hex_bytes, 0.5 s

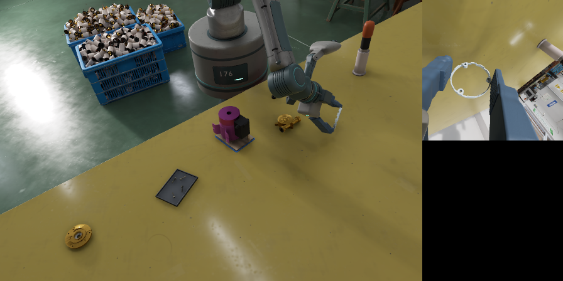R 293 695 790, 66 69 31, 36 -64 68, 66. Base. Camera 781, -9 71 70, 99 13 0

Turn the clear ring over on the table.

81B6E28088266DB392514800800800
